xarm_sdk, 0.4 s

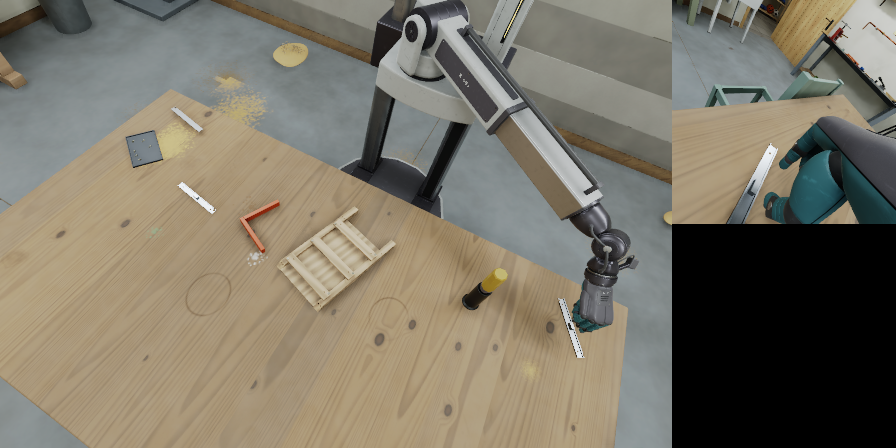R 510 704 59, 3 2 -100, 88 48 3, 15, tips 15 24 122, 15 71 123, 7 36 87, -9 32 78, -18 32 70. Base. Camera 1120 234 943, -50 -21 -84, -50 86 7
arm.set_servo_cartesian([510.3, 703.6, 58.7, 178.1, 0.0, 118.7])
arm.set_gripper_position(134)
arm.move_thumb(14.7, 23.9, 122.0)
arm.move_index(15.1, 70.8, 123.1)
arm.move_middle(6.6, 36.4, 86.7)
arm.move_ring(-8.8, 31.8, 78.1)
arm.move_little(-18.4, 32.3, 70.1)
base.move(0.0, 0.0, 0.0)

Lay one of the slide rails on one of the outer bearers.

arm.set_servo_cartesian([506.2, 708.5, 30.9, 178.1, 0.0, 118.7])
arm.move_thumb(15.2, 24.2, 122.6)
arm.move_index(15.1, 71.0, 123.3)
arm.move_middle(6.6, 36.4, 86.9)
arm.move_ring(-8.8, 31.7, 77.6)
arm.move_little(-17.9, 32.9, 70.5)
base.move(0.0, 0.1, 0.0)
